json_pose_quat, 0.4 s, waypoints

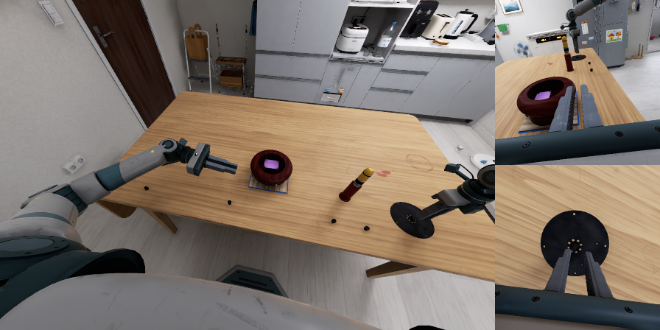R 506 -603 813, -1 0 -100, 27 -96 0, 26. L 508 149 911, 0 -98 -21, -100 0 -1, 14. Base. Camera 129 14 1429, 61 13 -78, 20 -98 0
{"right": {"position": [0.506, -0.603, 0.813], "rotation": [0.000, 0.991, 0.136, -0.003], "gripper": 0.026}, "left": {"position": [0.508, 0.149, 0.911], "rotation": [0.443, 0.548, -0.550, 0.447], "gripper": 0.014}, "base": [0.000, 0.000, 0.000]}

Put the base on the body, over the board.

{"right": {"position": [0.511, -0.593, 0.784], "rotation": [0.003, 0.998, -0.061, 0.000]}, "left": {"position": [0.508, 0.149, 0.910]}}
